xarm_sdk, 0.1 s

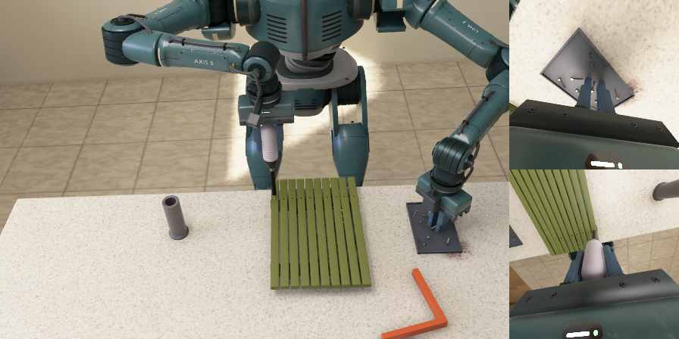R 414 -81 211, 0 1 -100, 3 -100 -1, 34. L 478 286 15, 0 0 -100, 81 59 0, 12. Base. Camera 1299 -4 986, -72 -9 -69, -5 100 -8
right.set_servo_cartesian([414.3, -81.1, 211.1, -179.7, -0.1, 1.6])
right.set_gripper_position(261)
left.set_servo_cartesian([478.4, 285.6, 15.0, -179.9, 0.1, 126.0])
left.set_gripper_position(90)
base.move(0.0, 0.0, 0.0)

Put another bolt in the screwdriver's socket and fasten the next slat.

right.set_servo_cartesian([413.2, -80.2, 209.1, -179.7, -0.1, 1.6])
right.set_gripper_position(3)
left.set_servo_cartesian([478.3, 285.6, 14.9, -179.9, 0.1, 126.0])
